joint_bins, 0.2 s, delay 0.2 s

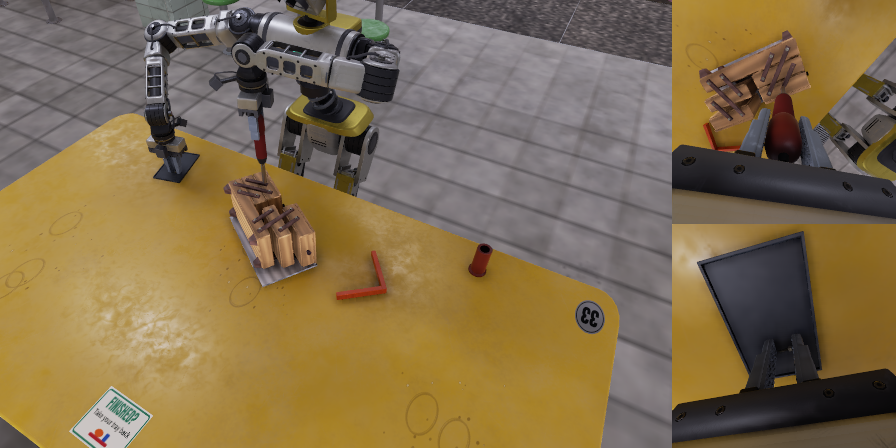R joints 56 74 -84 108 -108 68 -156, 359 -358 15, 0 0 -100, -23 97 0, 21. L joints 111 23 -89 101 -70 94 9, 387 39 320, 2 -2 -100, -94 -34 -1, 34. Torso joints 399. Base. Camera 1148 668 1008, -60 -32 -73, -47 88 0

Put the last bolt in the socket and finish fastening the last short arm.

131 131 131 132 131 135 139 48 128 128 128 128 128 128 128 1 128 128 128 128
